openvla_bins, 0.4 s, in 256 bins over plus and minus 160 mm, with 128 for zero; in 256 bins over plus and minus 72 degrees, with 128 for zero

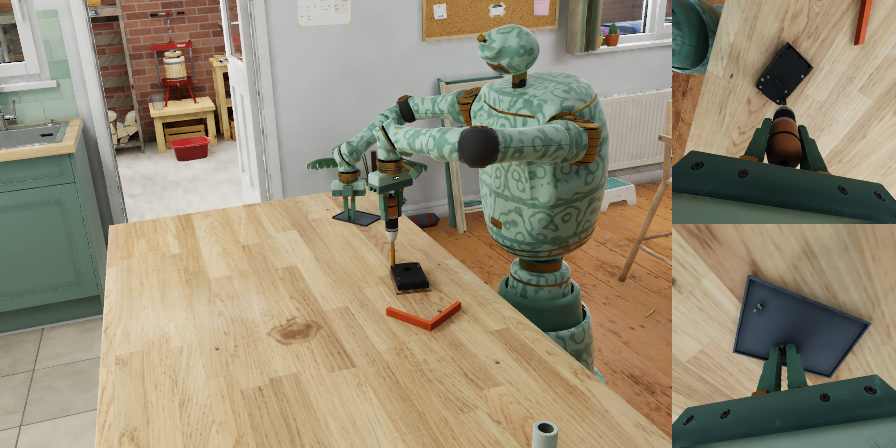R 48 -28 2226, 5 96 27, 99 -1 -13, 9. L 147 -27 1742, 5 92 39, -84 25 -48, 34. Base. Camera 1566, -6 -93 -37

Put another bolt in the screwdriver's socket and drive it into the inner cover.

128 129 128 128 128 128 0 129 133 130 128 128 128 1 128 128 128
